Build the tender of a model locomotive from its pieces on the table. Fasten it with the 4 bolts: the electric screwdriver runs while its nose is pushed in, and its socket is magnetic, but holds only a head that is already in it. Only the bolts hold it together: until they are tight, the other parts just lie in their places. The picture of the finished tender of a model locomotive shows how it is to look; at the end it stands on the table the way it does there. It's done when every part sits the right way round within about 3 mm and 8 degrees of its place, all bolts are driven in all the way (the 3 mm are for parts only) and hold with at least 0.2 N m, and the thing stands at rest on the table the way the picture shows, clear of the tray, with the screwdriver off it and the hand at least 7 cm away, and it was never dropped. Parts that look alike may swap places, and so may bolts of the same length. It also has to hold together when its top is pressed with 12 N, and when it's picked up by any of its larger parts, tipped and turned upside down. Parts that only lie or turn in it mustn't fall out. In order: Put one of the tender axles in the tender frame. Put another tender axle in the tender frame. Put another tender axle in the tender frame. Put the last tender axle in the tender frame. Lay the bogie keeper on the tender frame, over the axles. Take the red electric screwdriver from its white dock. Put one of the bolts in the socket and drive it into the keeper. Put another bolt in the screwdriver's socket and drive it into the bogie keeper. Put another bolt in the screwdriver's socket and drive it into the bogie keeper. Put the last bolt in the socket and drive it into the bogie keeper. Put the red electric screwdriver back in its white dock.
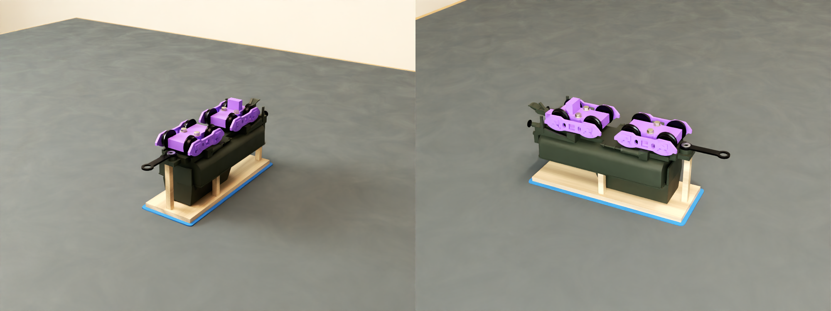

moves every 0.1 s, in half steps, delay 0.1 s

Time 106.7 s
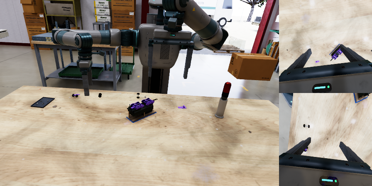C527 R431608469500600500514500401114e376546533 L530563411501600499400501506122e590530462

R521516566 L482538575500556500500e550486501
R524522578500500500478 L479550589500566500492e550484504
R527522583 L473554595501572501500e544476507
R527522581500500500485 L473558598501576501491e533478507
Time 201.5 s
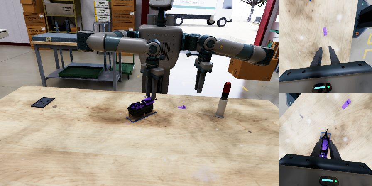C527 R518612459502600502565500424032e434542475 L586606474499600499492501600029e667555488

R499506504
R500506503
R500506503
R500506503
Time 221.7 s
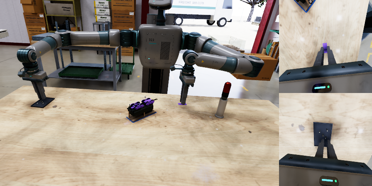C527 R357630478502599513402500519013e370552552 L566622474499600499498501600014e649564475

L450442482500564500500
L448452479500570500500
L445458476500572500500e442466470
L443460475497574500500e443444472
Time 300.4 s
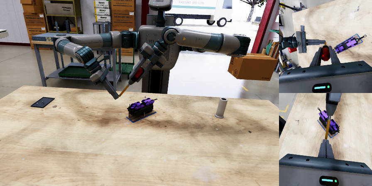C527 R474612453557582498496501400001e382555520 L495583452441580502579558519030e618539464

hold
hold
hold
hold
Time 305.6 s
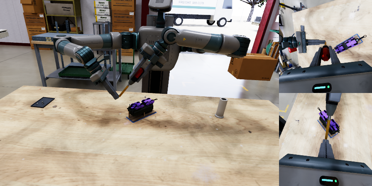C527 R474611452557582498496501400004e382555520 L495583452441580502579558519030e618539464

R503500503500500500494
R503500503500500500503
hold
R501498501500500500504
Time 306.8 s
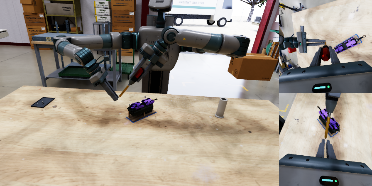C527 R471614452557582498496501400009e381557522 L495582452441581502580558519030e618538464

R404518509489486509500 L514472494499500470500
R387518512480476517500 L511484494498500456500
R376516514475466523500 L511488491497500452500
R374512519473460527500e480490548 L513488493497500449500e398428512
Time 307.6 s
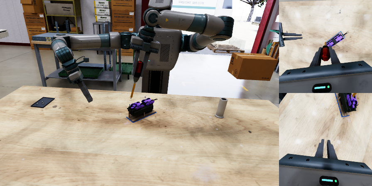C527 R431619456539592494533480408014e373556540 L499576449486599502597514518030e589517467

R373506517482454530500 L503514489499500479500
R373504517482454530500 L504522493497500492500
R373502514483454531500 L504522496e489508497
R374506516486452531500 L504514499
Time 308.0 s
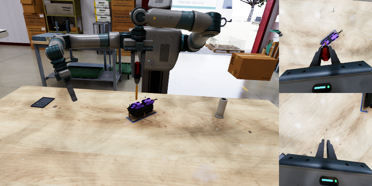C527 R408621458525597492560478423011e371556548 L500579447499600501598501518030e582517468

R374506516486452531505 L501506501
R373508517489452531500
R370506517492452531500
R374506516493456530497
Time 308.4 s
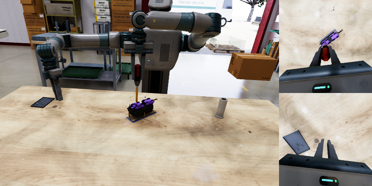C527 R385622460510599489583486446016e370556554 L500581446499600500598501518030e582517468

R384506512494460528500
R404512509496468521500
R426518506499478516500
R453526507
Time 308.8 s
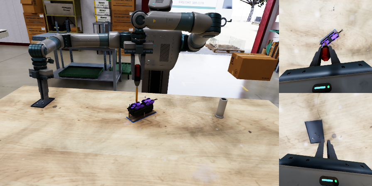C527 R365624462498599487595497468013e369556557 L500580446499600500598501518030e582517468

R477530506
R493522504
R500510503499500501500
hold
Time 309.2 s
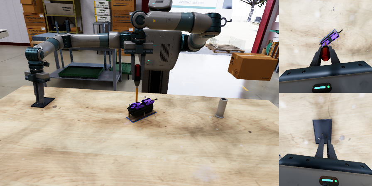C527 R361629463496599487595500470013e369557557 L500581446499600500598501518030e582517468

hold
hold
hold
hold
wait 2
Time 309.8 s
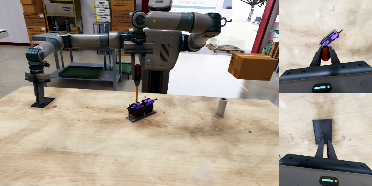C527 R361629463496599487595500470013e369557557 L500581446499600500598501518030e582517468

hold
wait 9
R501500501
R501502501
R501506501
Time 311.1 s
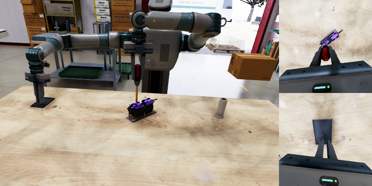C527 R361630463496599487595500470013e369557557 L500581446499600500598501518030e582517468

R501508501
R501510501
R501508501
R503506503
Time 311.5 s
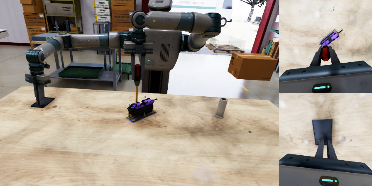C527 R361632463496599487595500470013e369557557 L500581446499600500598501518030e582517468

R503504503
R501502504
R500502503
R500502503
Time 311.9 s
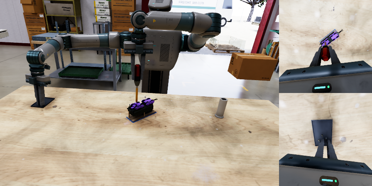C527 R361633463496599487595500470013e369557557 L500581446499600500598501518030e582517468

R501502501
R501502501
R503504503
R501498501
hold
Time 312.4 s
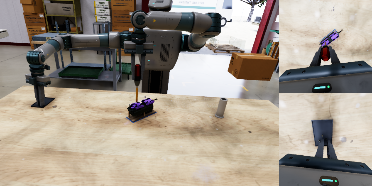C527 R361633463496599487595500470013e369557557 L500580446499600500598501518030e582517468

hold
hold
hold
hold
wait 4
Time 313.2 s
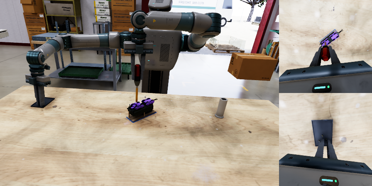C527 R361633463496599487595500470013e369557557 L500580446499600500598501518030e582517468

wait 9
R501498501500500500497
R503496503
R504496504500500500497
R504496504499500501497
hold
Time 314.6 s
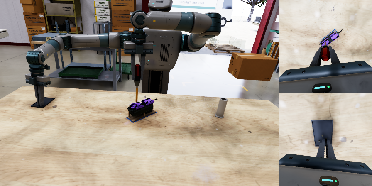C527 R361633463496599487595500470004e369557558 L500581446499600500598501518030e582517468

R503498503
R503500503
hold
R501500504500500500497
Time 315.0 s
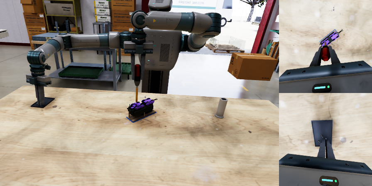C527 R361633463496599487595500470004e369557558 L500580446499600500598501518030e582517468

hold
hold
R501500501
hold
R501500501500500500506
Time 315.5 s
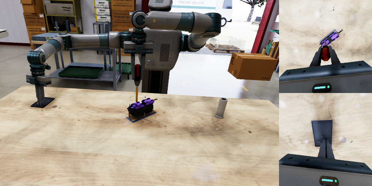C527 R361633463496599487595500470002e369557558 L500580446499600500598501518030e582517468

hold
hold
hold
hold
hold
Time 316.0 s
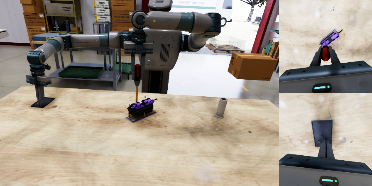C527 R361633463496599487595500470002e369557558 L500581446499600500598501518030e582517468

hold
hold
hold
hold
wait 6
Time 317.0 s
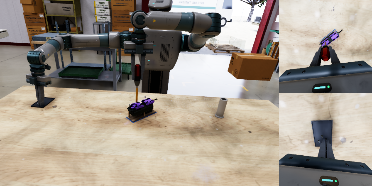C527 R361633463496599487595500470002e369557558 L500580446499600500598501518030e582517468

hold
hold
hold
hold
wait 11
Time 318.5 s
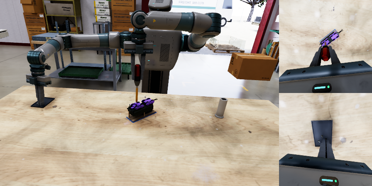C527 R361633463496599487595500470002e369557558 L500580446499600500598501518030e582517468

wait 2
L500498503
L499500501
L499502501
L501502501
L503502503
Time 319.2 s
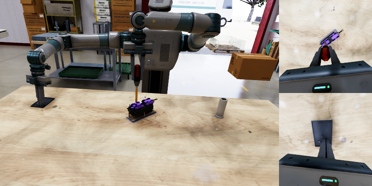C527 R361633463496599487595500470002e369557558 L499581446499600500598501518030e582517468

hold
L503500503
L503500503
L503502503
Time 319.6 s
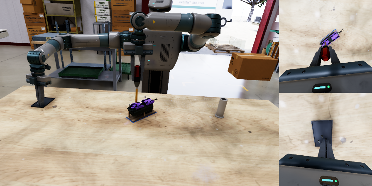C527 R361633463496599487595500470002e369557558 L500582446499600500598501518030e582518468

L503502503
L503504503
hold
L501502501
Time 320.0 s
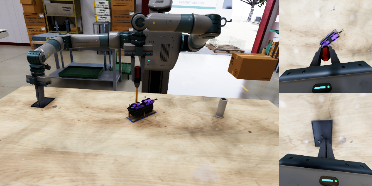C527 R361633463496599487595500470002e369557558 L500583447499600500598501518030e582518467

R501498501 L501496501
hold
hold
hold
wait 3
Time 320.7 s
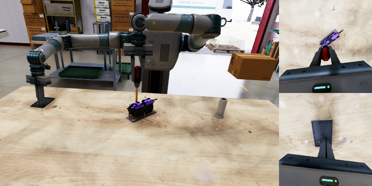C527 R361633463496599487595500470002e369557558 L500583446499600500598501518030e582518467

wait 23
L500496503
hold
L503496503
L503498503
hold
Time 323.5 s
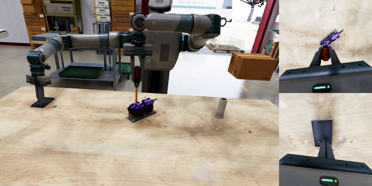C527 R361633463496599487595500470002e369557558 L500583447499600500598501518030e582518467

L501498501
hold
L501498499
hold
hold
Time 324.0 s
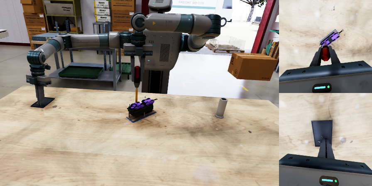C527 R361633463496599487595500470002e369557558 L500583446499600500598501518030e582519467

hold
hold
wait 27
R506484500 L503500503
R511464500 L503502503
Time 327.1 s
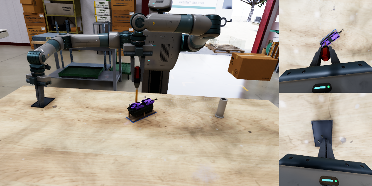C527 R361633463496599487595500470002e369557558 L500583446499600501598500518030e582519467

R535450496501508496500 L503506503
R569452493503518489500 L503510503
R603466490503530480500 L503512503
R624478488504538476500
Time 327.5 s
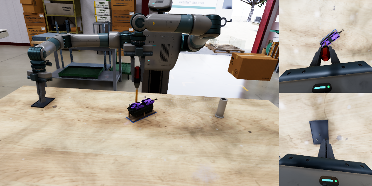C527 R368626462499599487593497464002e369557556 L500583446499600500598501518030e583519467

R633486488507542473500 L500508503
R633488488508544472500 L500508503
R630486488510544470500
R629486487511544472500 L501508501
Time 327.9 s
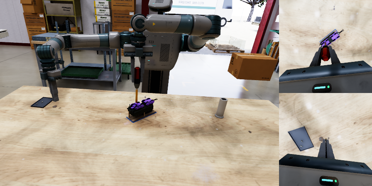C527 R391624460511599490580485441002e370557551 L500584446500600500598500518030e582519467

R629488487513542473500e510500456
R629492484514542472500 L501508501
R629492484516542473500 L501510501
R630492483517544472500
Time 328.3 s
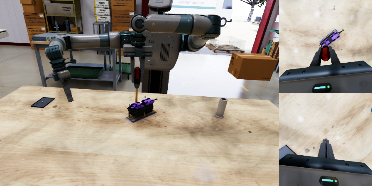C527 R413622458525597493558479421002e372558543 L500584446499600500598501518030e582519467

R631490487518542473500
R633488491520542475500e517506452
R633488491520540475500
R634490490521540476500
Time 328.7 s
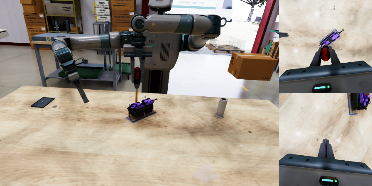C527 R436621456538593495533482407002e375559535 L500584446500600500598500518030e582519467

R626494490521538476500
R615492490521534479500e523510449
R596490491518528482500
R576490494516522484500
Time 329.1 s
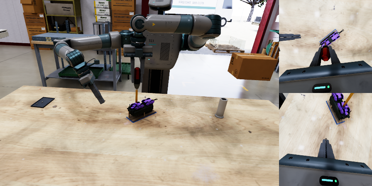C527 R457620454549587497509492401002e379561526 L500584446500600500598500518030e582519467

R559490497513518487500
R547492498510514490500
R533492499507510493500
R520496500
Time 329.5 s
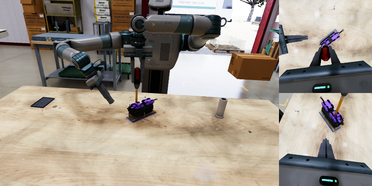C527 R468619453555584498498499400002e381562522 L500584446500600500598500518030e582519467

hold
hold
hold
hold
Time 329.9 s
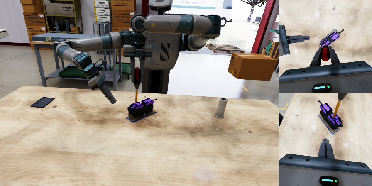C527 R469619453556583499497501400002e381562522 L500584446500600500598500518030e582519467

hold
hold
hold
hold
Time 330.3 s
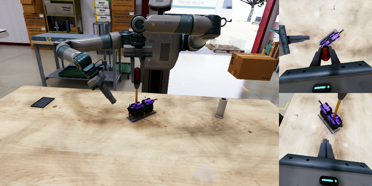C527 R469619453556583499497501400002e381562522 L500584446500600500598500518030e582519467

hold
hold
hold
hold
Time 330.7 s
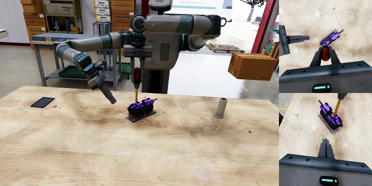C527 R469619453556583499497501400002e381562522 L500585446500600500598500518030e582519467

hold
hold
hold
hold
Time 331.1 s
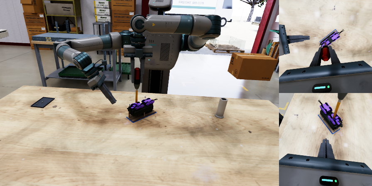C527 R469619453556583499497501400002e381562522 L500585446500600500598500518030e582519467

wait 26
L501504501
L501500501
L501496501
L501494501
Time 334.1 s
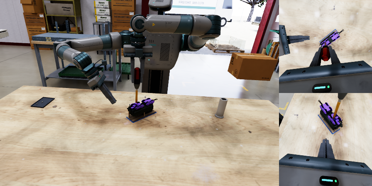C527 R469619453556583499497501400002e381562522 L500584446500600500598500518030e582519467

L501494501
L501494501
L501490501
L501488504
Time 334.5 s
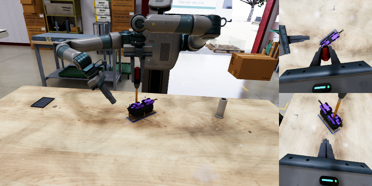C527 R469619453556583499497501400002e381562522 L500584446500600501598500518030e582519467

L501486504
L501484504
L503480506499500501500
L500472508500500503500
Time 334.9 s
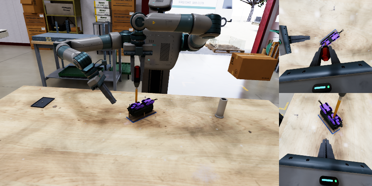C527 R469619453556583499497501400002e381562522 L499582447499600500598501518030e582518467

R501498501 L496474513500498514500
L493486516503498528500
L490500516503496540500e579532483
L490508516504496547500
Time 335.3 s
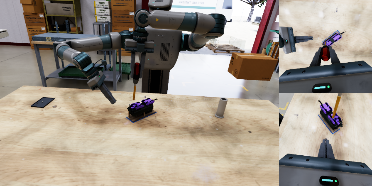C527 R469619453556583499497501400002e381562522 L498579449486599500597514519030e590519466

L489508517504494547500
L487508518506496548500
L489506517504496547500
L490506516506496548500e586574496
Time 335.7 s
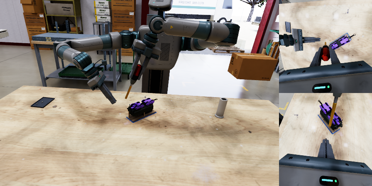C527 R469619453556583499497501400002e381562522 L495581451458591502589540523030e606529464

L494504511504498538500
L499502507503498523500
hold
hold
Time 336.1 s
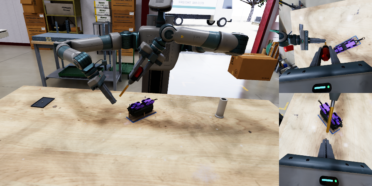C527 R469619453556583499497501400002e381563522 L494582452444583503580554525030e615537464

hold
hold
hold
hold
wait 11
